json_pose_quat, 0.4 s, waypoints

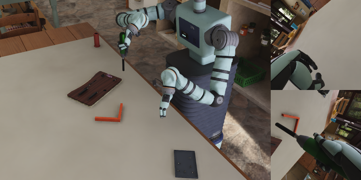R 559 -57 305, 79 -37 -48, 33 93 -17, 0, tips 57 79 66, 17 29 71, 4 21 57. L 480 300 73, 0 0 -100, -66 -75 0, 4, tips 15 -27 90, 15 -51 92, 6 -36 62. Base. Camera 1108 1150 1003, -39 -70 -59, -87 48 0
{"right": {"position": [0.559, -0.057, 0.305], "rotation": [0.483, 0.102, 0.855, -0.160], "gripper": 0.000, "thumb": [0.057, 0.079, 0.066], "index": [0.017, 0.029, 0.071], "middle": [0.004, 0.021, 0.057]}, "left": {"position": [0.480, 0.300, 0.073], "rotation": [0.001, -0.935, 0.356, -0.001], "gripper": 0.004, "thumb": [0.015, -0.027, 0.090], "index": [0.015, -0.051, 0.092], "middle": [0.006, -0.036, 0.062]}, "base": [0.000, 0.000, 0.000]}

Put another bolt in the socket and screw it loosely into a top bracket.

{"right": {"position": [0.559, -0.054, 0.305], "rotation": [0.481, 0.102, 0.856, -0.161], "thumb": [0.054, 0.080, 0.068], "index": [0.017, 0.027, 0.064], "middle": [0.005, 0.025, 0.050]}, "left": {"position": [0.480, 0.303, 0.072], "rotation": [0.000, -0.935, 0.356, -0.001]}, "base": [0.002, 0.104, 0.000]}
